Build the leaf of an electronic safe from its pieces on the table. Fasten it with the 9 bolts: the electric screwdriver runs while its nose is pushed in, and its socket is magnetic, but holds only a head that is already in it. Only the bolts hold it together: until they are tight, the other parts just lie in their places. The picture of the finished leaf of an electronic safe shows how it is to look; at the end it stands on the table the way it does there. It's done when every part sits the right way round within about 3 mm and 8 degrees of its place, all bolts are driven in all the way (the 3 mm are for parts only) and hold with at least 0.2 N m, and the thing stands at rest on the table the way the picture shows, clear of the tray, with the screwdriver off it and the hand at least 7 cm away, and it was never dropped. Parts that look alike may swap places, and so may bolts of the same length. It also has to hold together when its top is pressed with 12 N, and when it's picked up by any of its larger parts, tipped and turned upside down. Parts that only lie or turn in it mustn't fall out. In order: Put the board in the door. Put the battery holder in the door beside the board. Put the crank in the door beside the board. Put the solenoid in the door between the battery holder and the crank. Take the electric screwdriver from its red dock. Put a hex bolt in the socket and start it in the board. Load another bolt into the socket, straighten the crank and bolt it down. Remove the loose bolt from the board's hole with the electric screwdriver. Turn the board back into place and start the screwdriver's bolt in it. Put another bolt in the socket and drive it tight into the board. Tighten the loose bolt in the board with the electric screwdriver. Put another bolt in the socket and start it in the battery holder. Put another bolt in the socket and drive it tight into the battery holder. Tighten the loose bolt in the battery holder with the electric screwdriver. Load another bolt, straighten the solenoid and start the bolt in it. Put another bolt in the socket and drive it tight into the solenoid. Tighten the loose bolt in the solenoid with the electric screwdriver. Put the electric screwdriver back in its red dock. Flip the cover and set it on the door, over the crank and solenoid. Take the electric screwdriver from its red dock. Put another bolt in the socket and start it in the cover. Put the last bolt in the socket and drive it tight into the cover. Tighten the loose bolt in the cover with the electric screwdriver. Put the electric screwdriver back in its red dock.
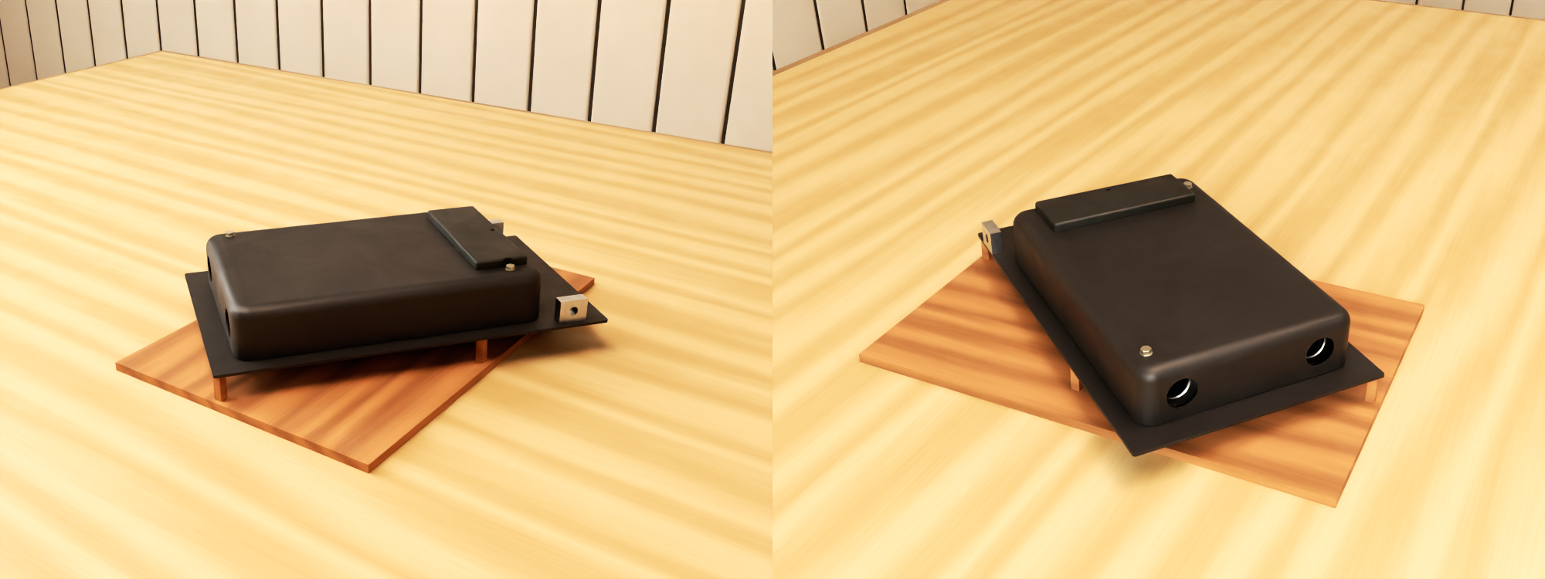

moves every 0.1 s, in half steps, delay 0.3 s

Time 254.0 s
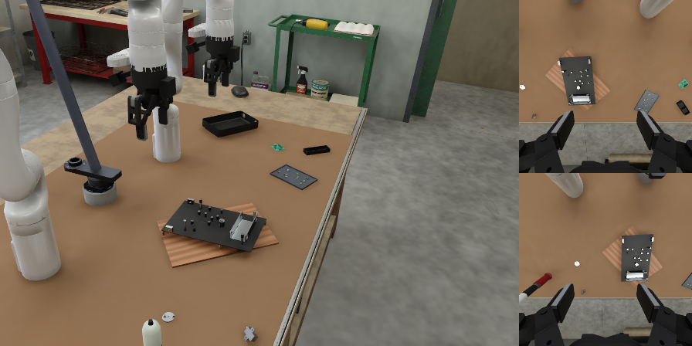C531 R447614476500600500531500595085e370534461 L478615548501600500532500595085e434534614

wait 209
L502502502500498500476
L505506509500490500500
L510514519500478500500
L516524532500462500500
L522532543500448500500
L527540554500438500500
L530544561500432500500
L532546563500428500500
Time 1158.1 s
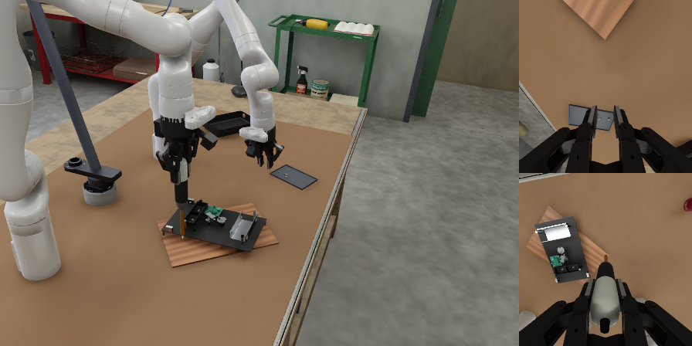C531 R462638466501600501455501411031e386535461 L514682564510598520409501541024e478551599

R488494466 L440494417490446501500e455494444
R494496483500500502500 L439492415490446499500e436490437
L437492413488446498500e428490438
R500498498 L439494413488444496500e423494439
L436494417490444497500e419496443
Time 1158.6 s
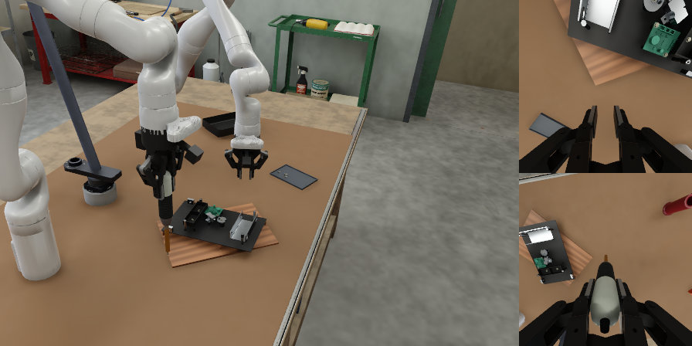C531 R457636449501600501456501410031e382534460 L498680542500599514400501492024e472551586

L442496422491448495500e420500447
L449502429493454495500e426506450
L461514446495464495500
L472526464496476497500
L487534480496488497500
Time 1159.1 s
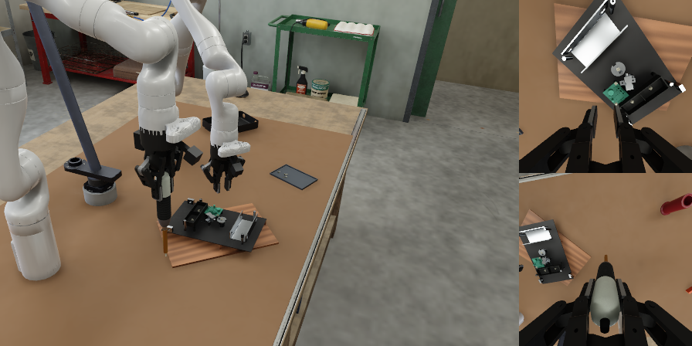C531 R457636448500600501455501410031e382534459 L482679520498600504417501444024e452550570

L493536491498496500500
L498528500
L502520500
L502510500
hold
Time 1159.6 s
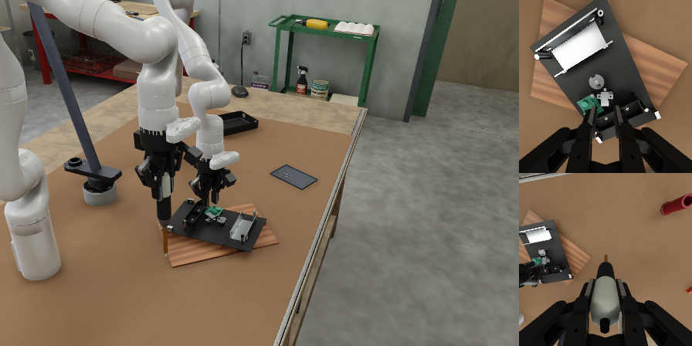C531 R457636448500600501455501410031e382534459 L476685511500600500430500429024e446553561

hold
hold
hold
hold
hold
hold
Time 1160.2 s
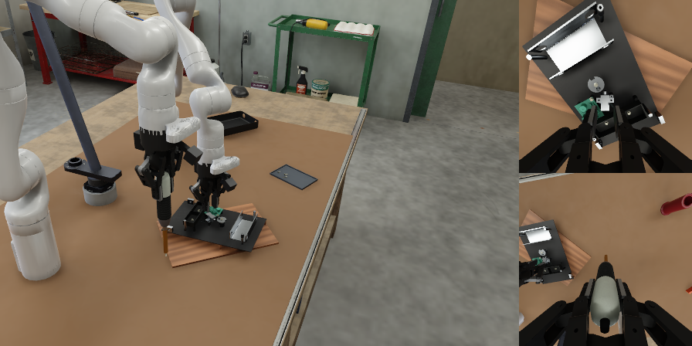C531 R457636448500600501455501410031e382534459 L476688511500600500430500429024e447554560

hold
hold
hold
hold
hold
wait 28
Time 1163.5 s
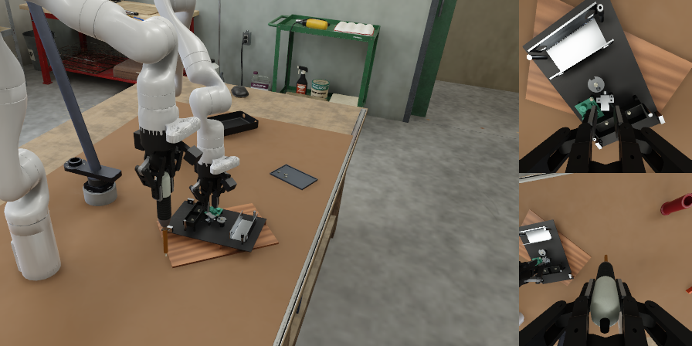C531 R457636448500600501455501410031e382534459 L476688511500600500429500429024e447554560

hold
hold
hold
hold
hold
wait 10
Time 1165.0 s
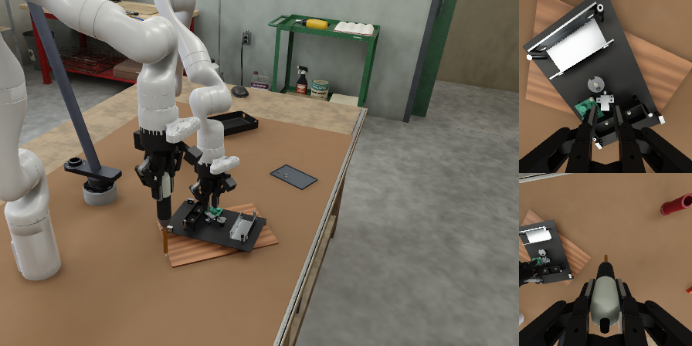C531 R457636448500600501455501410031e382534459 L476688511500600500429500429024e447554560

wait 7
L500500500500500500497
L500506500
L502512500
L500518500
L502522500
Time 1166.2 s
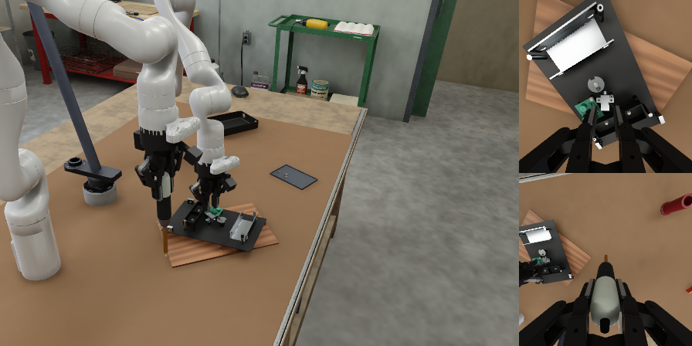C531 R457636448500600501455501410031e382534459 L476688511500600500429500429024e447554560

L500522500
L502520500
L500510498
L500508500
hold
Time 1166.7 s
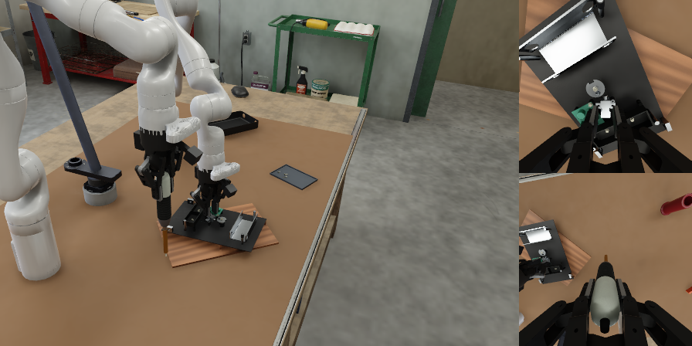C531 R457636448500600501455501410031e382534459 L476693511500600500429500429021e448556558

L500502500
hold
hold
hold
hold
hold
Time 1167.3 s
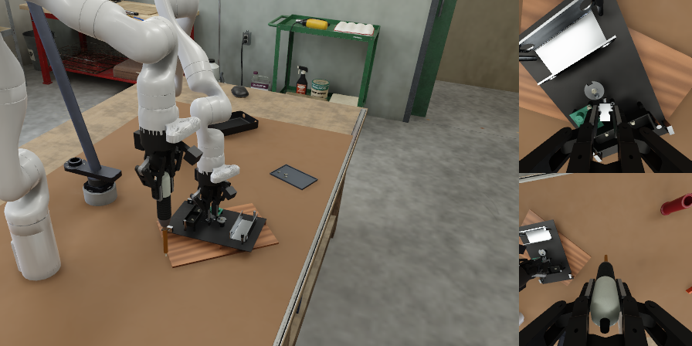C531 R457636448500600501455501410031e382534459 L476694511500600500429500429021e449557557

hold
hold
L500500500500498500479
hold
hold
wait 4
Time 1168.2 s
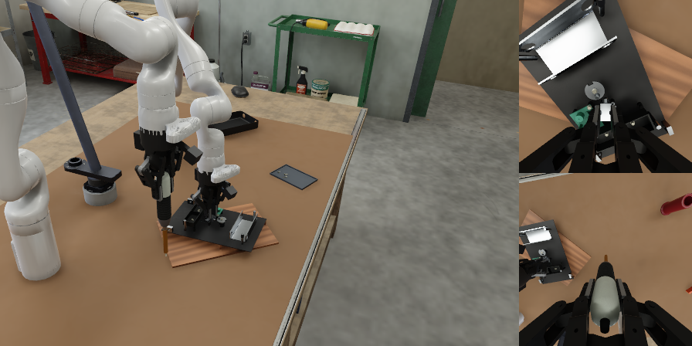C531 R457636448500600501455501410031e382534459 L476694511500600500430500428014e449557557

hold
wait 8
L500500500
L500498500500498500500
L500498500500496500500
L500496500500490500500
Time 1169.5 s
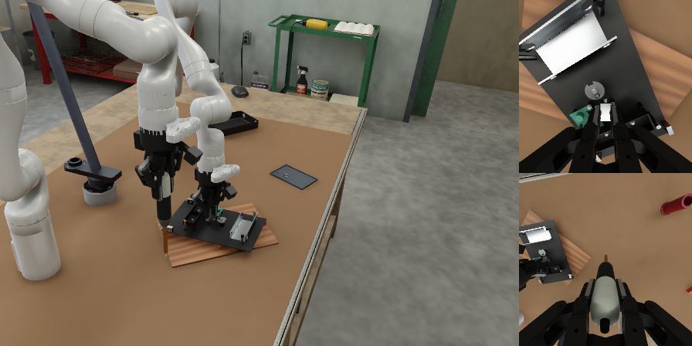C531 R457636448500600501455501410031e382534459 L476694511500600500430500428014e449557557

L500496500500484500500
L500496498500478500500e483500494
L498498498500474500500
L498500498500472500500
L500502500500472500500
